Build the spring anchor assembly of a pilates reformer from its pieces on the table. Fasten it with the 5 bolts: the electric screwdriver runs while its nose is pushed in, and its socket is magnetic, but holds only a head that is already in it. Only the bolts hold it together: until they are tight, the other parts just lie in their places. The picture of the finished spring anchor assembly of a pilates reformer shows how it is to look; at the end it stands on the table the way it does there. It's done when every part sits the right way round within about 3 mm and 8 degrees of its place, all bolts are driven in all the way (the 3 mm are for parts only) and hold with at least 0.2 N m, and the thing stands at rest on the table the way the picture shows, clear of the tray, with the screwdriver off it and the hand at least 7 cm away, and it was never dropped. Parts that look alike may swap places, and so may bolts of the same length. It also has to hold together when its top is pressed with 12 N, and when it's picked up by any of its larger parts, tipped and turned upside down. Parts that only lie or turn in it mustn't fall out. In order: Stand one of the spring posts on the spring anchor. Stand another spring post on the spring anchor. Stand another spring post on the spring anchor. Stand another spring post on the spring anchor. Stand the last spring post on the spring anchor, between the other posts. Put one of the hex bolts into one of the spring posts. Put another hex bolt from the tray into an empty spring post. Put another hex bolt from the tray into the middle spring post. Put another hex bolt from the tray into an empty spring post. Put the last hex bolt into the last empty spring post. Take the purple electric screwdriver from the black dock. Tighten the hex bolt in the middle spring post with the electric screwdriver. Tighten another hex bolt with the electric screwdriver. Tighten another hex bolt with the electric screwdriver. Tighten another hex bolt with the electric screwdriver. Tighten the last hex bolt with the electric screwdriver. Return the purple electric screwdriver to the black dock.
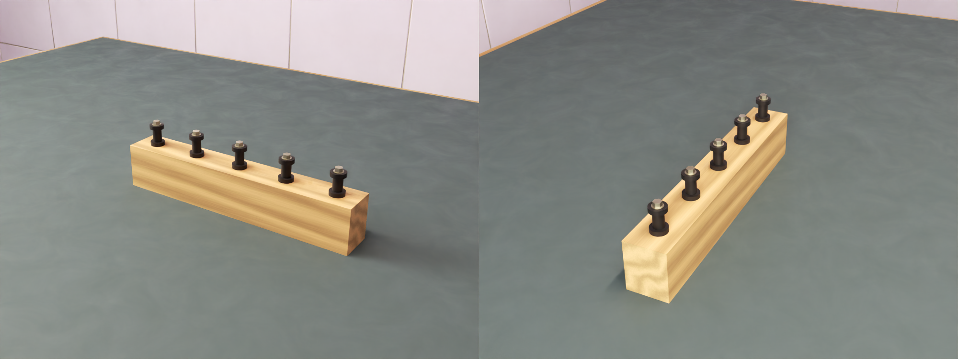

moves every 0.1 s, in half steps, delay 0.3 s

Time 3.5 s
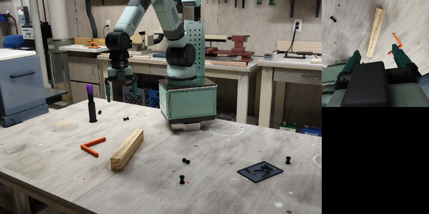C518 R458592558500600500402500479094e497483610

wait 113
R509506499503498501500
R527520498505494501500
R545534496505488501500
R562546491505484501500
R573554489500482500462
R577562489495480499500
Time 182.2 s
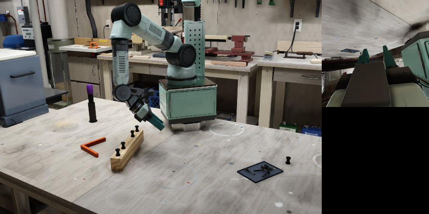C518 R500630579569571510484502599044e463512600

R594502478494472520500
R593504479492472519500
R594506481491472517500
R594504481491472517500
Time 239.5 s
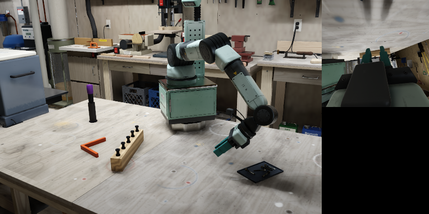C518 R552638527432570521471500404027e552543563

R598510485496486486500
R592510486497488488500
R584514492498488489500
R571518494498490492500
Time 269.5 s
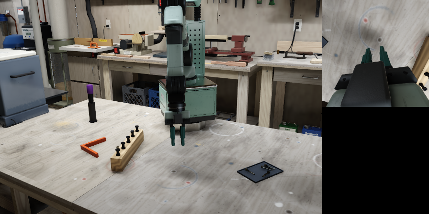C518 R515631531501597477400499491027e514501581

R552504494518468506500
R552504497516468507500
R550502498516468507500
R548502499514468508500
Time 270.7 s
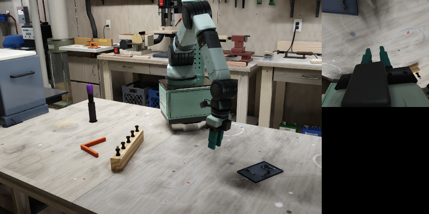C518 R549633529488599510433500425027e536513572

R543504493508466514500
R541504491507468515500
R543502490504468514500
R545502489504466514500
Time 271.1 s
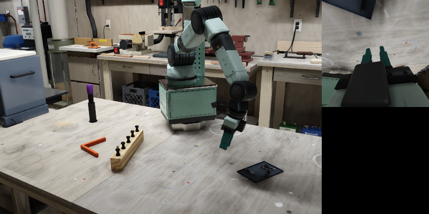C518 R558633528475596512455500411027e546518571

R542504489504466514500
R541504487501466513500
R544504488499466514500
R545504489499466514500
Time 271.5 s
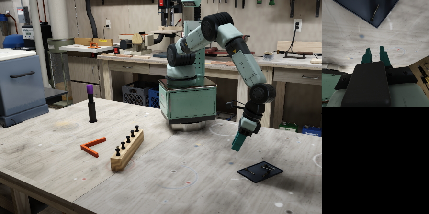C518 R568633526462592508479500402027e556524571

R547506488499466514500
R545508489498466513500
R543508490497466514500
R543510490497466514500
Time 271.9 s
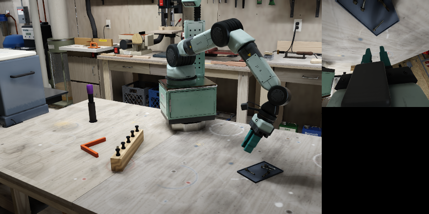C518 R578634524452587498505500400027e566531574

R543510490496466512500
R540512490496466512500
R540516490493468511500
R533524489494472509500
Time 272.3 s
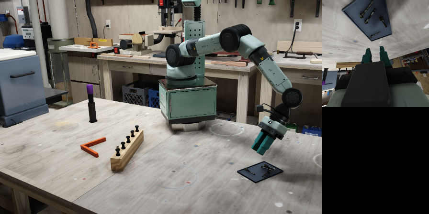C518 R587636522445582483531500405027e576537577

R526530489495476508500
R515534491496484505500
R505532492498492501500
R501520497
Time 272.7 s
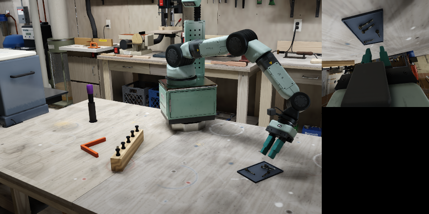C518 R596640519445576466552500415027e583542582

R500508500
R500502500
hold
hold
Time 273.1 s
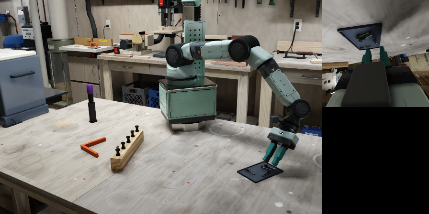C518 R598646518446574461559500419027e585548582

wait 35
R498502497500498500492
R489504490498494501500
R485510486499490503500
R490518487501492502500
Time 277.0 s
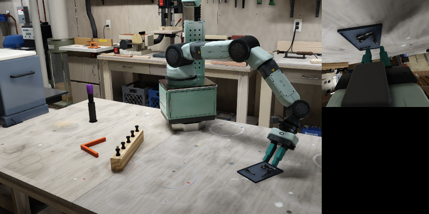C518 R598646518446575461559500419027e585548582

R493524492500496500500
R495520496
R499514498
R500510500
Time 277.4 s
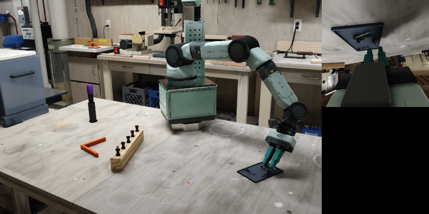C518 R595649515448574458563501423019e584549581

R501508502
hold
hold
R500502500
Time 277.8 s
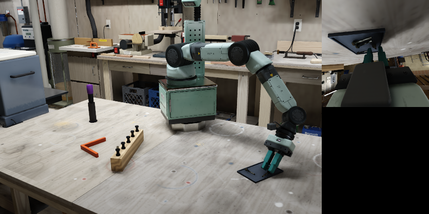C518 R595652515448574457564500423019e585551581

R501502502500500500481
hold
R500500500
hold
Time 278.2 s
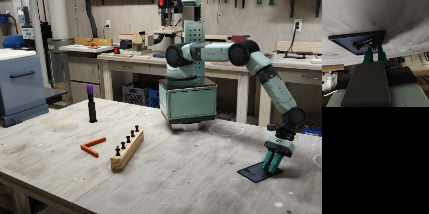C518 R595653515448574457564500423019e585552581

hold
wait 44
R498490501
R494470501502500499500
R480454502504500495500
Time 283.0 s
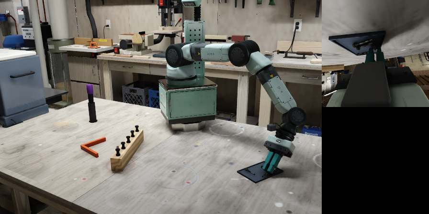C518 R595653515448574457564500423011e585552581

R457452507510500489500
R433456510513500483500
R417460513515502479500
R407464516519502477500
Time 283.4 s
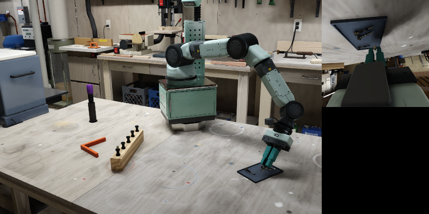C518 R592646516450576459564500423011e583545581

R403474521522502478500
R402480524521504476500
R401478525521506476500
R403480526519506477500
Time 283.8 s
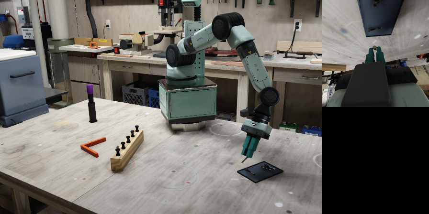C518 R573638519463588469563499423011e567524577

R404484527519506477500
R402486527518508475500
R402488524518508475500
R399488521518508475500
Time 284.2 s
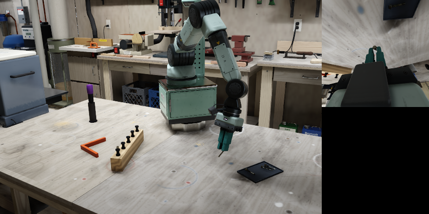C518 R551633524479596484560500420011e542511574

R406488522518510475500
R408490525517512474500
R402490527517512474500
R403492528515512475500
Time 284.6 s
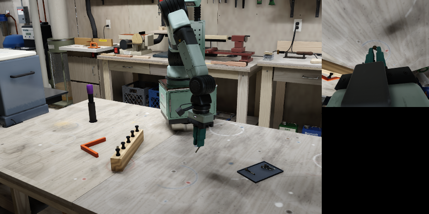C518 R530630529496600498555500417011e513507575

R404492530513514476500
R406492531513514476500
R404492535512516474500
R410492536512516474500
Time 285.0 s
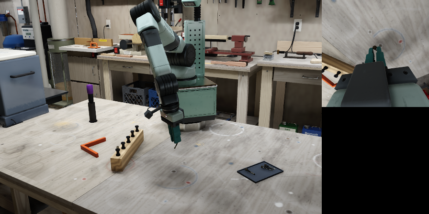C518 R511628534514599508548500412011e485511582

R408490534511516475500
R410490533508518474500
R411494530508518474500
R414496528508518474500
